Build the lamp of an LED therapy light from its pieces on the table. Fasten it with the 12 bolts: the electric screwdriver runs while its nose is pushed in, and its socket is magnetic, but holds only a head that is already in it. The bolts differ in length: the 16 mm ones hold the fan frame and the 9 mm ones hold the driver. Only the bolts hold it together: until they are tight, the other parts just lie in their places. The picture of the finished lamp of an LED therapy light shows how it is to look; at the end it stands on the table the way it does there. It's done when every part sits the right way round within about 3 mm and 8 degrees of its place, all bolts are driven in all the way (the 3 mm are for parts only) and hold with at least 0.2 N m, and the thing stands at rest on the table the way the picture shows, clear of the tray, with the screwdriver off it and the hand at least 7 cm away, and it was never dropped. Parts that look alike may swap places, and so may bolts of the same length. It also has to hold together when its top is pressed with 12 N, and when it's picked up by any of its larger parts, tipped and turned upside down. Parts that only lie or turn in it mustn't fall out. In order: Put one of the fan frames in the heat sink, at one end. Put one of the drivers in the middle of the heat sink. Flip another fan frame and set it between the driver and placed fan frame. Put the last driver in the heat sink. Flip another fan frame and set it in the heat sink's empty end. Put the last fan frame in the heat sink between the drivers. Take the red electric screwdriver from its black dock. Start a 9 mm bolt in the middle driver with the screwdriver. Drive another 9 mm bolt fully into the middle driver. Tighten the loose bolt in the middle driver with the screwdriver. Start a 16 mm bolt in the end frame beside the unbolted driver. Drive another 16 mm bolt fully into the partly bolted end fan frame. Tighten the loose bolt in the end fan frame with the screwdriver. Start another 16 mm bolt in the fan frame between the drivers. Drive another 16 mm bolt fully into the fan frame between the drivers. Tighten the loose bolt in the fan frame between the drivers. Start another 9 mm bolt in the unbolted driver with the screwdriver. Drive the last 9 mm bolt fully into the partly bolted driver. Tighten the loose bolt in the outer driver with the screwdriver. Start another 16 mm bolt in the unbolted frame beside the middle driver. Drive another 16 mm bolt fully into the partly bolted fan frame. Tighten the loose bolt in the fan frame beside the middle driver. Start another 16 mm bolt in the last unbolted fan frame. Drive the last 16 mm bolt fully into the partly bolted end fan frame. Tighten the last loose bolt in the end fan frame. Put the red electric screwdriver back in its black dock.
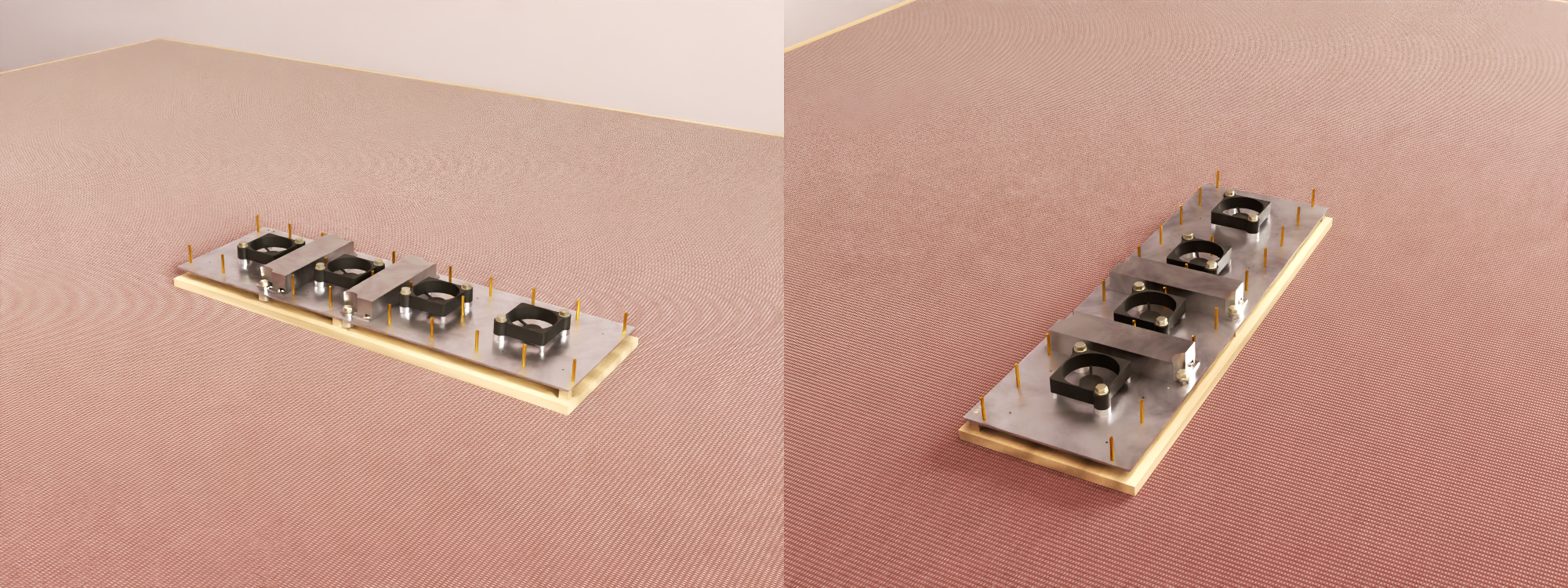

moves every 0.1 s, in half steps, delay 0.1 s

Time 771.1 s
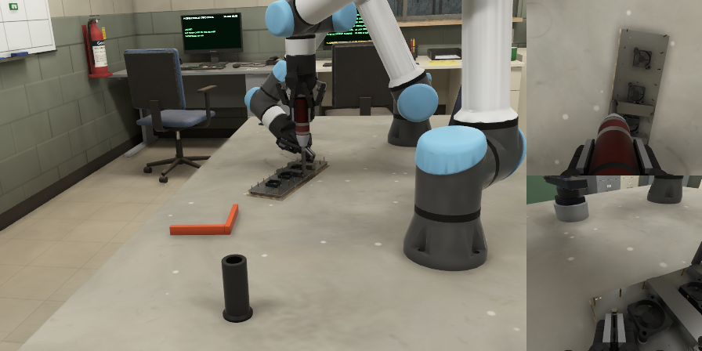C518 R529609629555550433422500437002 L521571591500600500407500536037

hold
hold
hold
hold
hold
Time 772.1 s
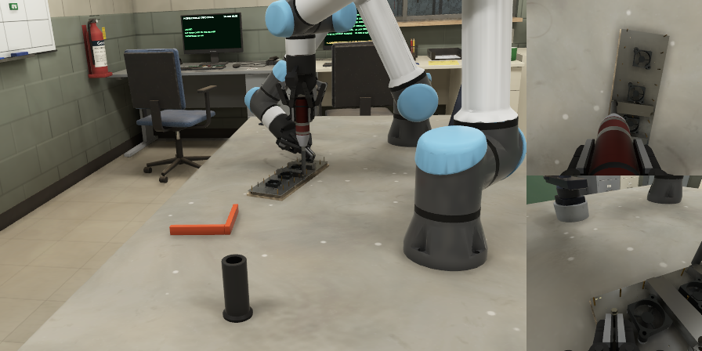C518 R529609629555550433422500437002 L521571591500600500407500536037

hold
hold
hold
hold
hold
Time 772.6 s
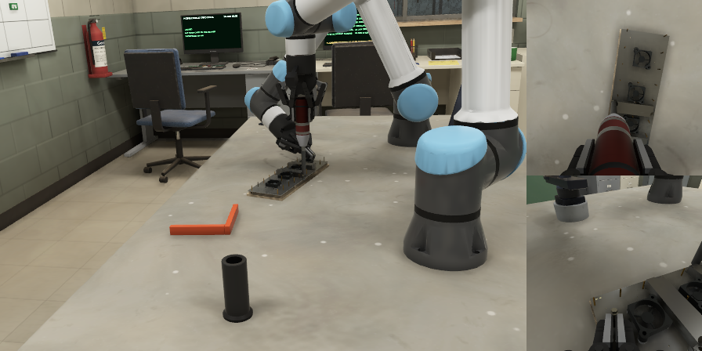C518 R529609629555550433422500437002 L521571591500600500407500536037

hold
hold
hold
hold
hold
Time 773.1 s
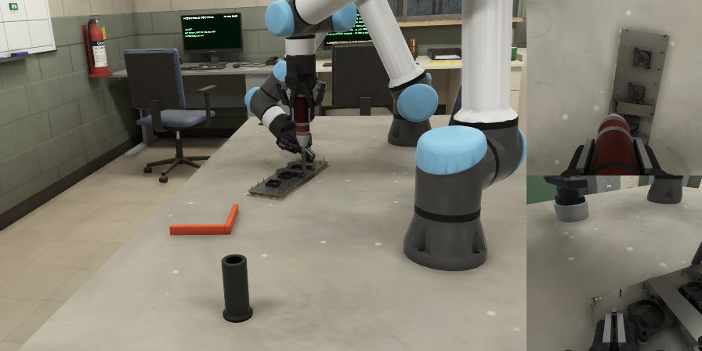C518 R529609629555550433422500437002 L521571591500600500407500536037

hold
hold
hold
hold
hold
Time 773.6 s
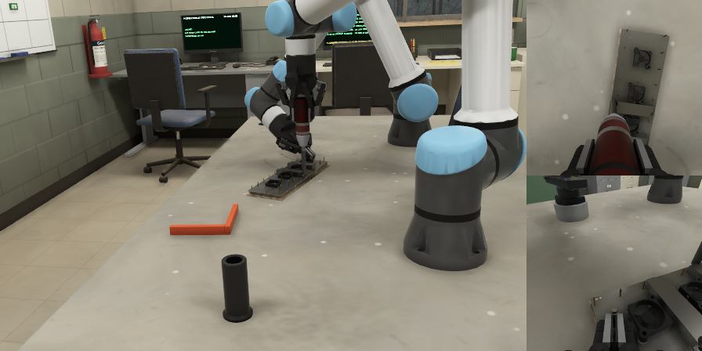C518 R529609629555550433422500437002 L521571591500600500407500536037

hold
hold
hold
hold
hold
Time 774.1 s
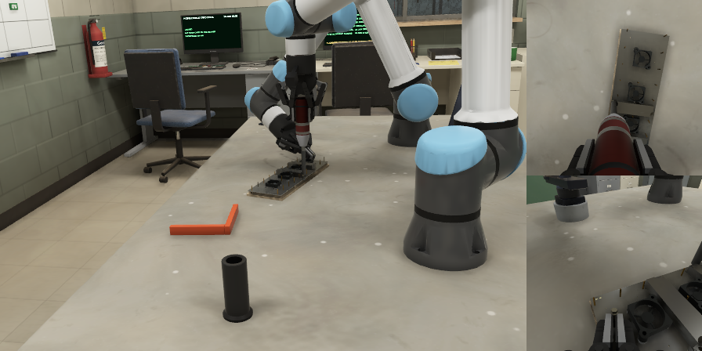C518 R529609629555550433422500437002 L521571591500600500407500536037

hold
hold
hold
hold
hold
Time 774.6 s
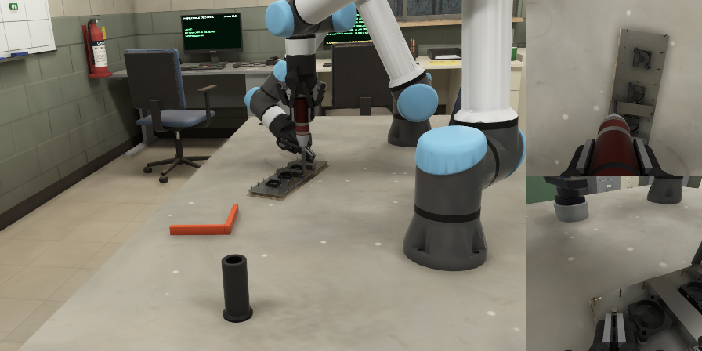C518 R529609629555550433422500437002 L521571591500600500407500536037

hold
hold
hold
hold
hold
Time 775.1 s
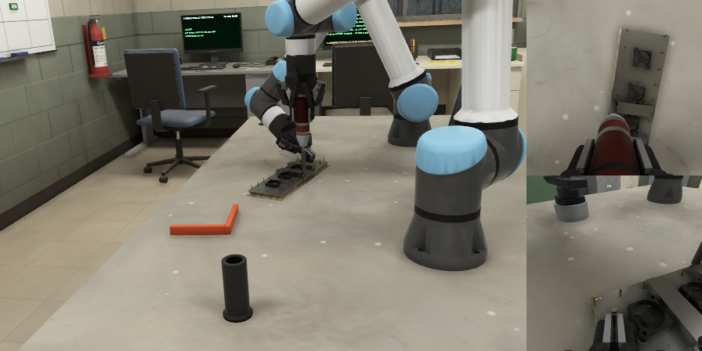C518 R529609629555550433422500437002 L521571591500600500407500536037

hold
hold
hold
hold
hold
